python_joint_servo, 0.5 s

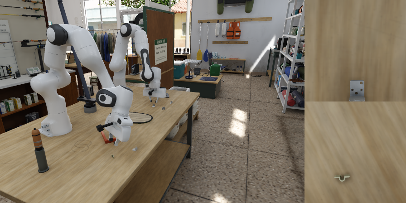R joints 1 22 -8 131 -25 38 -48, 548 -452 79, -17 -29 -94, -89 46 1, 41. L joints -14 15 25 156 46 12 56, 435 299 49, 1 -26 -97, -100 -4 1, 34. Camera 1134 -1221 605, -40 86 -32, 91 42 -2
right.servo_j([0.026, 0.378, -0.146, 2.291, -0.434, 0.660, -0.840])
right.gripper.move(0.041)
left.servo_j([-0.253, 0.254, 0.431, 2.714, 0.807, 0.214, 0.983])
left.gripper.move(0.034)

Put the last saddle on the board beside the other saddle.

right.servo_j([0.008, 0.498, -0.170, 2.226, -0.481, 0.577, -0.863])
left.servo_j([-0.255, 0.254, 0.432, 2.713, 0.809, 0.215, 0.980])
